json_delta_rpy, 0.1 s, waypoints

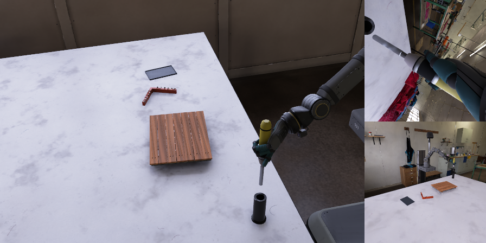R 663 172 1033, 79 -44 -42, 47 88 -4, 0, tips 54 81 66, 18 44 79, 4 35 69. Base. Camera 969 1036 1802, -10 -80 -59, -98 17 -6

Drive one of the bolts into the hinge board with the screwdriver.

{"arm": {"position": {"x": 0.3, "y": 0.0, "z": 3.9}, "rotation": {"roll": 0.0, "pitch": 0.1, "yaw": -0.1}, "thumb": {"thumb_x": 0.9, "thumb_y": -1.1, "thumb_z": 1.0}, "index": {"index_x": 0.0, "index_y": -4.0, "index_z": -6.0}, "middle": {"middle_x": 0.1, "middle_y": -1.2, "middle_z": -8.7}}, "base": {"forward": -0.2, "left": 0.4, "turn_left": 0.0}}
